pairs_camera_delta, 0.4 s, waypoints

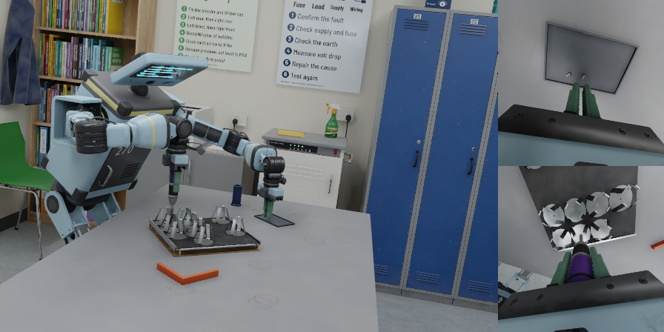R -258 73 1873, -10 98 20, 44 22 -87, 33. L 75 198 2209, -11 97 20, 63 23 -74, 7. Base. Camera 649, 11 -97 -20

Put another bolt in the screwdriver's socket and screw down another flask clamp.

R: position x=-1 y=+2 z=+1 grip=-33 | L: position x=-4 y=-1 z=+5 rotation rx=-0.8 ry=+6.8 rz=+1.4 grip=+1 | base forward=+0 left=+0 turn_left=+0.0
